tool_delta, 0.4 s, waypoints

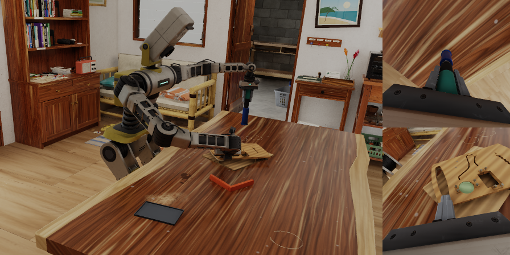R 187 624 1509, -9 58 81, 99 0 12, 0. L 387 508 2158, 1 100 0, -98 1 -19, 32. Base. Camera 669, 2 31 95, 100 -6 0

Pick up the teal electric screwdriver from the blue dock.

R499500500500500500500 L499497444500500500468 B500500500
